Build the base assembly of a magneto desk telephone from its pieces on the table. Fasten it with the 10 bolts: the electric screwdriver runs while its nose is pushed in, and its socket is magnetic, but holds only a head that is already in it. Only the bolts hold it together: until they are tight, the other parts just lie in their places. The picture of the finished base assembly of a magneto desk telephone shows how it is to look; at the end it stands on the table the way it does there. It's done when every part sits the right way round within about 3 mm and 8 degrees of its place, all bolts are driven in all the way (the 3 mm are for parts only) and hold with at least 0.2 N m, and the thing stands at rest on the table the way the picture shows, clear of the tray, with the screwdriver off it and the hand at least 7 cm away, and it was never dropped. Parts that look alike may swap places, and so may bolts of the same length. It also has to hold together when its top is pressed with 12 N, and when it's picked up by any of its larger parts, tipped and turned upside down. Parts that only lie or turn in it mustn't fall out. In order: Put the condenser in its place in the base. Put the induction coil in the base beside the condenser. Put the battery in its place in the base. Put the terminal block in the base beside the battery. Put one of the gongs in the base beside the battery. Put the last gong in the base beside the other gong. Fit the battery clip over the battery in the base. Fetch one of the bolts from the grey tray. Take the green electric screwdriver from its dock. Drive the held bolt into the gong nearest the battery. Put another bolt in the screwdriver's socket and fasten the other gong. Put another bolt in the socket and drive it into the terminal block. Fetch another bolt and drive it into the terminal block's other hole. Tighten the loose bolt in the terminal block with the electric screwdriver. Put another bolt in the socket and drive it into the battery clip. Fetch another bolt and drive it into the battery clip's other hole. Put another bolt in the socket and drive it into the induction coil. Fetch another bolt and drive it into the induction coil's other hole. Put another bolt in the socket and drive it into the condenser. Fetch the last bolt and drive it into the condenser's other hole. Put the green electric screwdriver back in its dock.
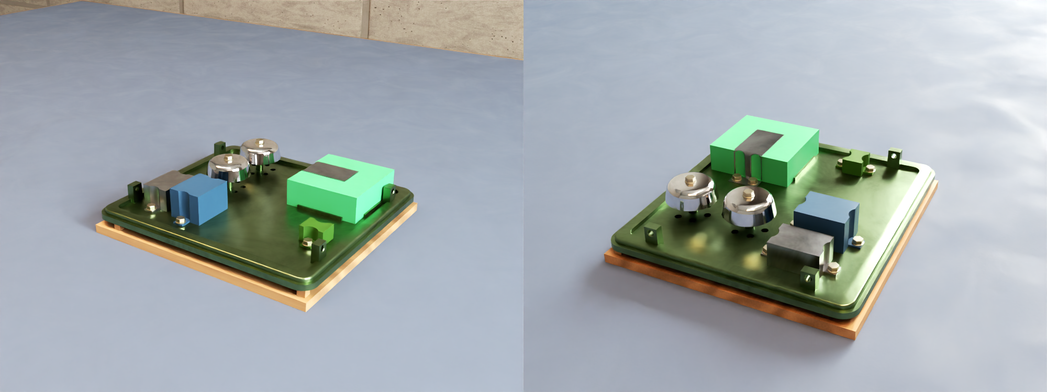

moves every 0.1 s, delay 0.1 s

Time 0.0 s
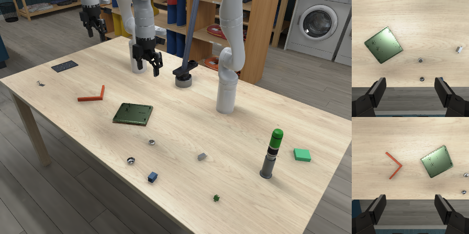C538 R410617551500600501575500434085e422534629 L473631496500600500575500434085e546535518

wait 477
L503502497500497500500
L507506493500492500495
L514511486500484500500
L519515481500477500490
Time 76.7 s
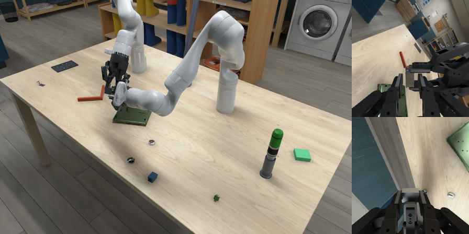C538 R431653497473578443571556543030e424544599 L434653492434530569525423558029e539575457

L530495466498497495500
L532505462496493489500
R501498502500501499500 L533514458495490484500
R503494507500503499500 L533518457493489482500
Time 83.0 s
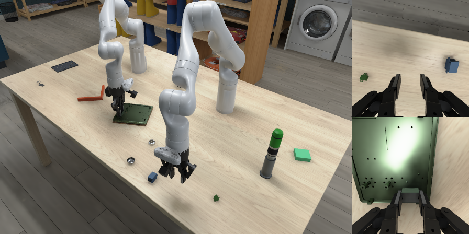C538 R432697519501600500483500402030e418563574 L502687407500600501414500551037e522568471

R500502500
R500502500
R500503500
R500503500
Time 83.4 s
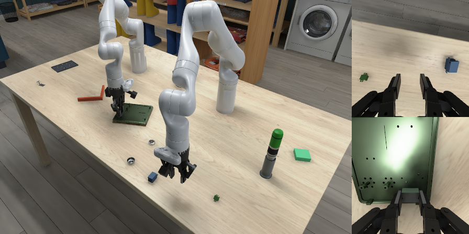C538 R432698519501600500483500402030e418564574 L502687407500600501414500551037e522568471

R500503500
hold
hold
hold
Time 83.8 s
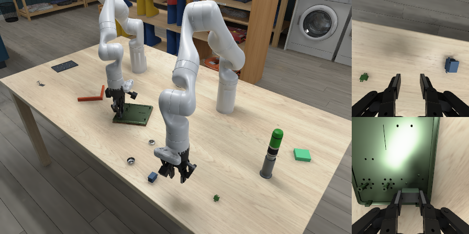C538 R432699519501600500483500402030e418564573 L502687407500600501414500551037e522568471

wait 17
L498500501
L493499504
L486499509
L477498514
L471497518
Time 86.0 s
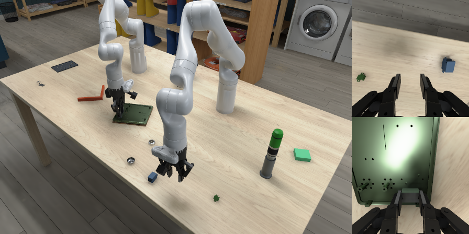C538 R432699519501600500483500402030e418564573 L499687408500600501414500551037e520567472

L464497521
L463500522499500500500
L466508520
L475515516
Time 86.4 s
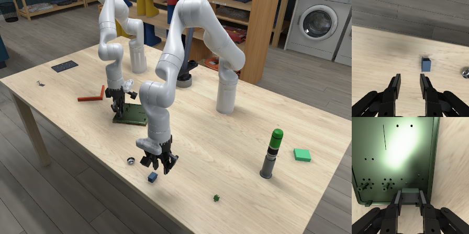C538 R432699519501600500483500402030e418564573 L485686417500600500414500551037e514566478

L487521509
L495521504
L499516501
L499510500500500501500
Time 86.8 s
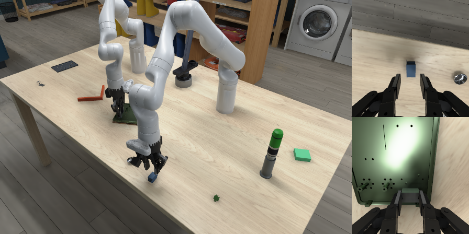C538 R432699519501600500483500402030e418564573 L478694421501600500414501551037e508570479

hold
hold
hold
hold
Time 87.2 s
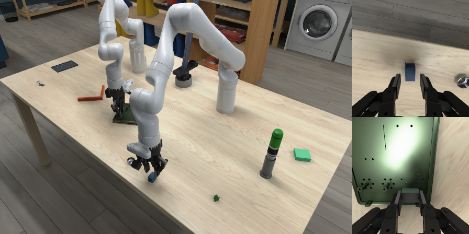C538 R432699519501600500483500402030e418564573 L478696421500600500414500551037e508571478

L500500500
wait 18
L500501500
L500505500
L500510500
L500511500
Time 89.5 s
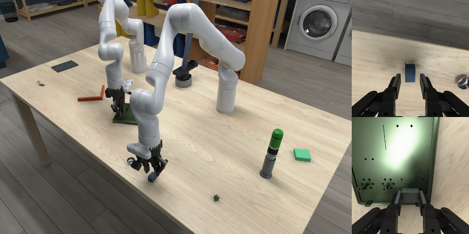C538 R432699519501600500483500402030e418564573 L478697421500600500414500551037e508571478

L500509500
L500507500
L500507500
L500505500
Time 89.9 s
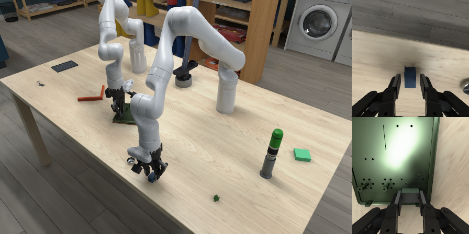C538 R432699519501600500483500402030e418564573 L478701421500600500414500551037e507573477

L500503500
hold
L500501500500500500463
L500501500
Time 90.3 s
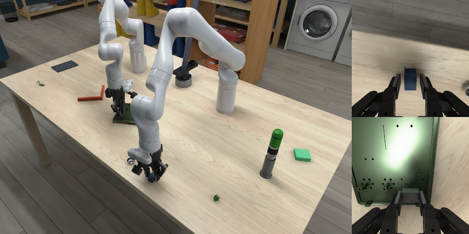C538 R432699519501600500483500402030e418564573 L478703421500600500414500551037e507574476

hold
hold
hold
hold
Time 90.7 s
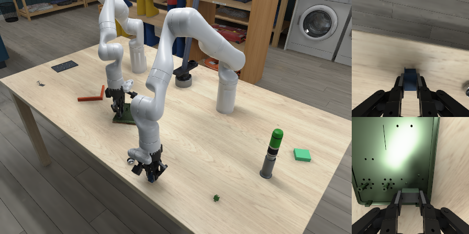C538 R432699519501600500483500402030e418564573 L478703421500600500414500551020e507574476

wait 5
Le506499495
hold
hold
hold
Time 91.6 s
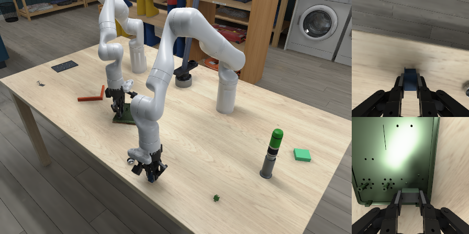C538 R432699519501600500483500402030e418564573 L478703421500600500414500551020e508574475

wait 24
R500501500500500500514
R500501500500500500508
hold
hold
hold
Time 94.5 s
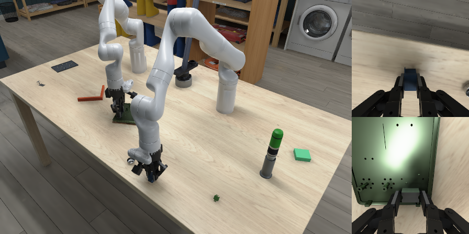C538 R432699519501600500482500402038e418564573 L478703421500600500414500551020e508574475

hold
R500497500 L500497500
R500491500 L500490500
R500484499499501500500 L497479501501501502500
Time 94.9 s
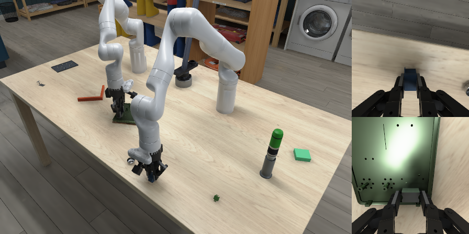C538 R432699519501600500483500402039e418564573 L478703421500600500414500551020e508574475

R500477497 L492467506502502504500
R499472495498503500500 L485465514504504509500
R497466490496506500500 L475469525508507515500
R496464486494509500500 L469475532510509519500
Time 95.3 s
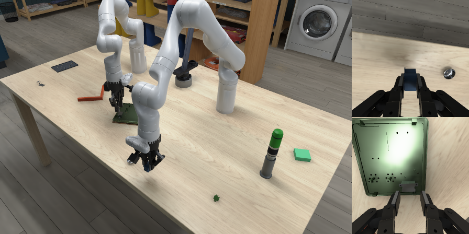C538 R432690518501600498480498402039e418559578 L474691424493600503416493554020e514567478

R495463484492511501500 L465477536511511522500
R495463481491513501500 L464476537512511523500
R495463478490515501500 L464477536512511523500
R494464478490515501508 L464478537512511523500
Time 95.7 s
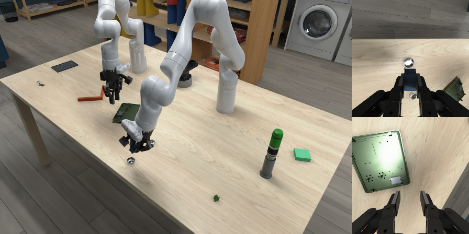C538 R429673510498599485463486408039e421552587 L459680441464590523434458562020e527563473

R493464478490515501500 L464478537513511524500
R493463478490515502500 L465477537513510524500
R494463478489515502500 L465476536512510523500
R494464478489514501500 L465476536512511523500
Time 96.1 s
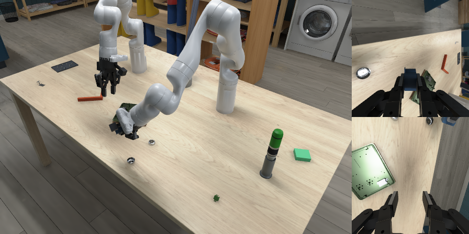C538 R426657501491596472444472422047e426547593 L444670456443569544463430561020e536567464

R493467479490514501500 L465477536512511523500
R493473480491513501500 L467478534512510523500
R495481482493510501500 L469479533511509521500
R494492484495508501500 L474482527510508518500
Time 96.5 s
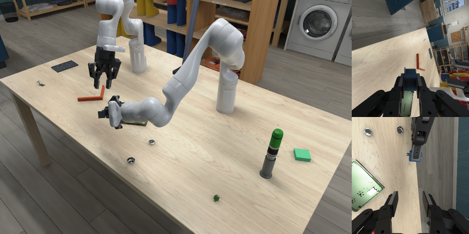C538 R424645493485591462432463437047e432544596 L432662469434544561492416554020e538580454

R495502486496505501500 L479485522508507515500
R495509489498503501500 L484490517506505511500
R497509493 L489493511504503508500
R498506496 L493496507503502505500
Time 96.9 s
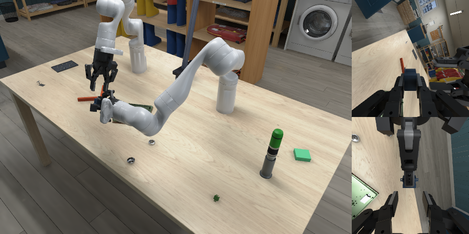C538 R422645486481589459427459445047e434546593 L422655479434521572518411543020e535592447

L497498503
hold
hold
hold
hold
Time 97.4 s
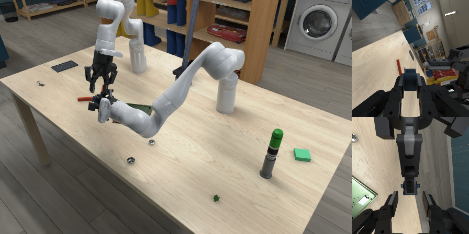C538 R421646486480589459427459445047e434547592 L421654481434518573521411541020e534596446

hold
L500500500
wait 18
R500502499
R499506497
R498510496
R498510496
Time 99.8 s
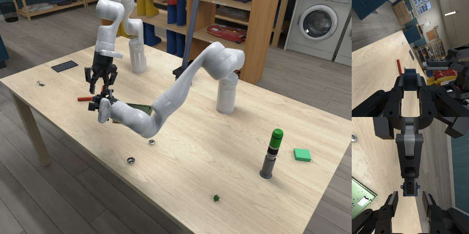C538 R421648485480589459427459445047e434547591 L421655481434518573521411541020e534596446

R498508496
R499507497
R499506497
R499504498
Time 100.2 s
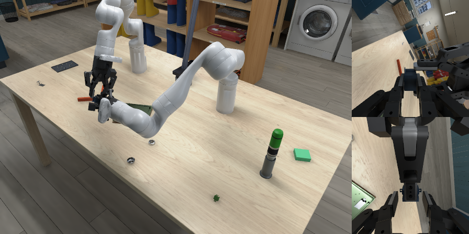C538 R420651484480589459427459445047e434549589 L421655481434518573521411541020e534596446

R499503499
hold
R500501500500500500460
R500500500500500500460
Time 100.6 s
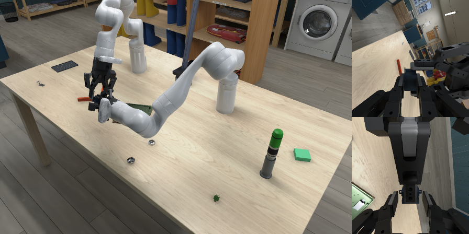C538 R420652483480589459427459445047e433549588 L421655481434518573521411541020e534596446

R500500500500500500460
hold
R500500500500500500469
hold
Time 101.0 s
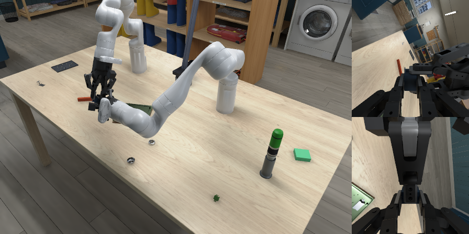C538 R420652483480589459427458445031e434549588 L421655481434518573521411541020e534595446

hold
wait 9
Re496500500
hold
hold
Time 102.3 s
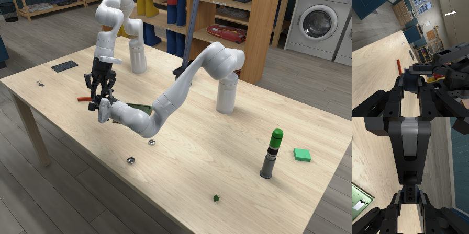C538 R420652483480589459427458445031e433549588 L421655481434518573521411541020e534596446

hold
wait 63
L500500500500500500514
hold
hold
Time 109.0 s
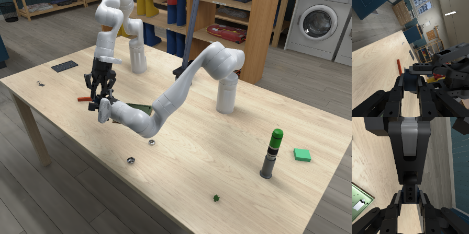C538 R420653483480589459427459445031e432549588 L421655481434518573521411541020e534596446

hold
L501500499
L506499494
L512497487
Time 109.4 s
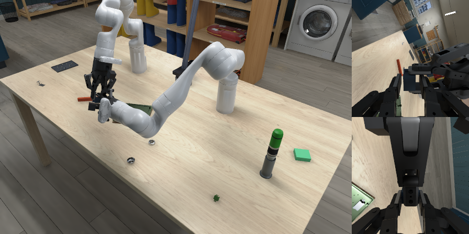C538 R420653483480589459427459445031e432550588 L421654480434518573521411541034e534595446

L521495478500499499500
L528495477501498498505
L536497484502495496500
R501498501 L541500495504492494511
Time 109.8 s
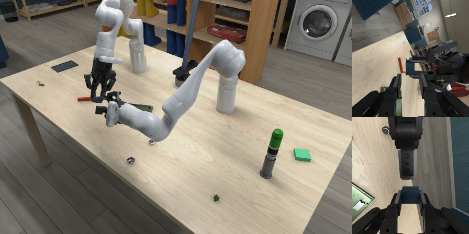C538 R420653483480589459427459445031e432550588 L431653472432519571518410541037e540594445

R502494504500502500500 L544502502504489492500e541468510
R504492507499506499500 L547504504505488491507
R506497509499512497500 L548503507505488490500
R506506510500518495500 L550505506505487489506
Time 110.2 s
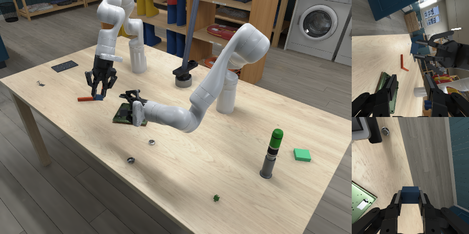C538 R421651485479589459425459449031e434548589 L447653472425522563503407537052e558582449

R506511511500522495500 L552504506506486489500
R506511511499523495500 L553505506506486489505
R506511511499524494500 L553504506506486489500
R505513512500524494500 L552504507506486489507
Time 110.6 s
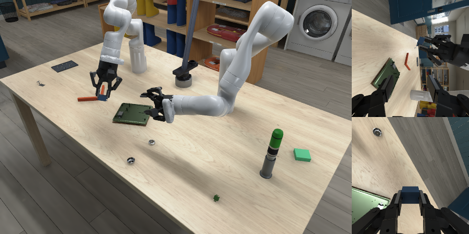C538 R423654489475590465410465474031e440549588 L469655475418530548482405527063e575568459

R506513512500525494500 L553505505506486489500
R508513513499526494500 L552505504506486489500
R507514513499527493500 L552506502506486488500
R507515513499527493500 L552507502506486488500
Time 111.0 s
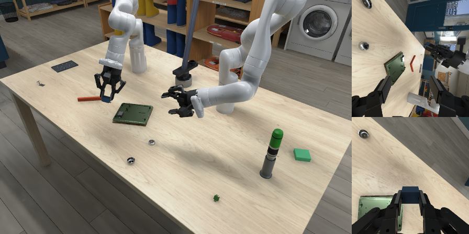C538 R426660495472593475404475514031e446551585 L494657477414541531460409510070e587556474

R507515513500528493500 L553507500506486488500
R509514514500529493500 L553507499507485488500
R508515514499529493500 L553508498507485488500
R508515514499529493500 L554509498507485488500
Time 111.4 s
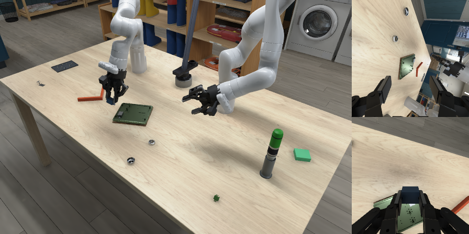C538 R429667501474595485416485553031e450554582 L516660477417553516445417491070e591546491

R508515514500529492500 L554509497507486488500
R508514514499529492500 L554510495506486487500
R508514514499530492500 L554510494506485487500
R509516514500529492500 L555510493507485487500
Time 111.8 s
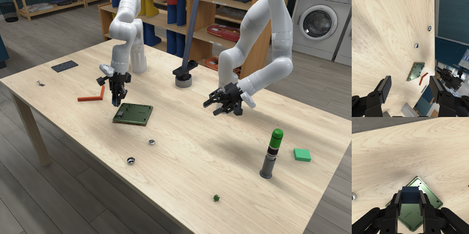C538 R433673507480598494445494583031e453556580 L539664476425566504436429471070e591541503

R509515513499529493500 L555511492507485487500
R508514513499529493500 L554512491507485487500
R508515513499528492500 L554512489507484487500
R507517512499527493500 L554512488507484487500
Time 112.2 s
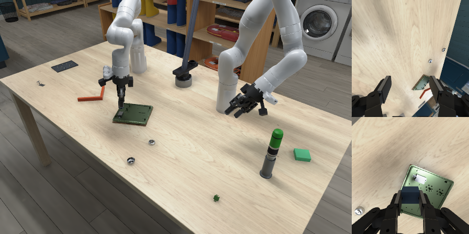C538 R436679512488599499480499598031e453558578 L558668474436576496434442452070e589538509

R506523511499523494500 L554512488507485486500
R505528509500517495500 L554511488507485486500
R502528505500510497500 L553511486507484486500
R501524503500505499500 L553512485507484487500
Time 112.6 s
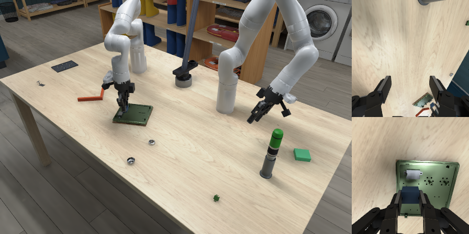C538 R439690517498600501515500599031e453559576 L584673469455589490441462429070e588538509

R500516501 L552513484507484487500
R500511500 L553514482507484486500
L551514481507484487500
L551513481507484487500e502511474
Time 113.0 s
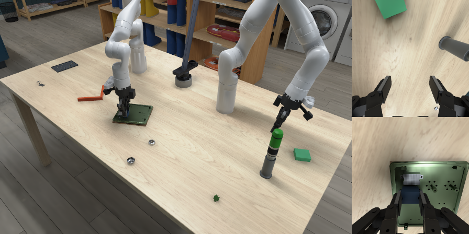C538 R439697517498600500518500598031e453563572 L605679462474596491455480413070e589540503

L550513481507484487500
L547515481507485487500
R500500500 L541519484506487488500
L534523486505490490500
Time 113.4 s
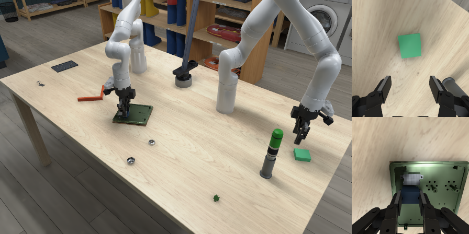C538 R439697517498600500518500598031e453563572 L626685455492600497474495404070e590546491

L521526491503494494500
L510525495501497497500
L503520498
L500513499500500499500
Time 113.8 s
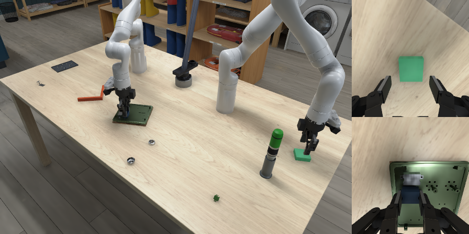C538 R439697517498600500518500598031e453563572 L634695452499600501482501402070e592554479

hold
hold
hold
L500500500
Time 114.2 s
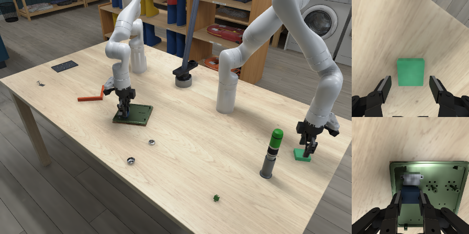C538 R439697517498600500518500598031e453563572 L634697452500600501482501402070e593556477

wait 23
L500501500
L501505499
R500500499 L501510499
R500501499 L501511500
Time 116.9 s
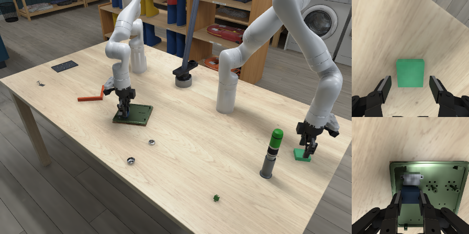C538 R439697517498600500518500598031e453563572 L634698452500600501482501402070e593556477

R500502500 L500509500
R500502500 L500507500
R500502500 L499505500
R500503500 L500504500
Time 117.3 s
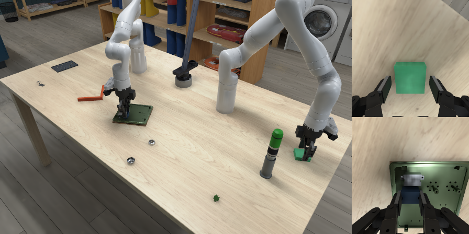C538 R439697517498600500518500598031e453564572 L634702452500600501482501402070e595558475

L500504500
R500501500
R500500500 L500501500500500500460
L500500500500500500460
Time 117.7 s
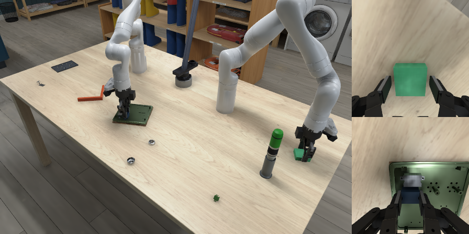C538 R439698517498600500518500598031e453564571 L634704452500600501482501402070e596559474

L500500500500500500460
L500500500500500500460
L500500500500500500490
L500500500500500500490
L500500500500500500490
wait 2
